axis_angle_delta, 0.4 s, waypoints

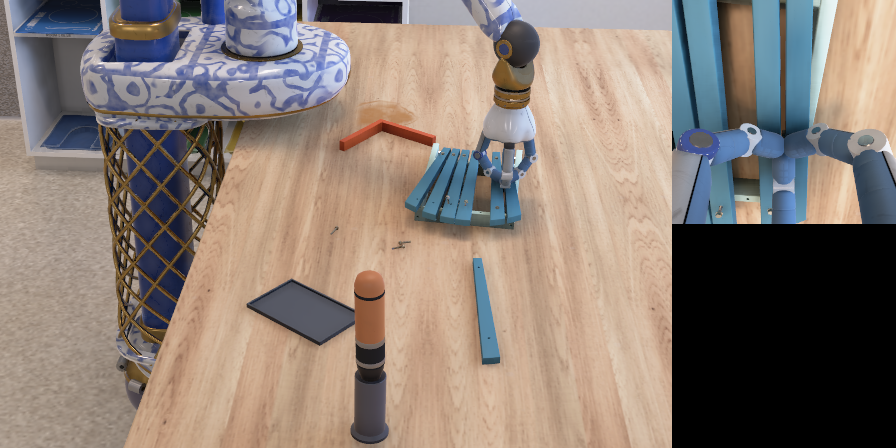R 520 -326 38, -1 1 -100, 86 -52 -1, 0, tips 0 -8 133, 7 4 133, -7 4 133. Base. Camera 364 -2064 903, -7 87 -48, 100 8 0

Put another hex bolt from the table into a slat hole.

position: 0.0 0.0 1.9; thumb: 0.0 0.6 -0.4; index: -0.7 -0.4 -0.5; middle: 0.9 -0.5 -0.6
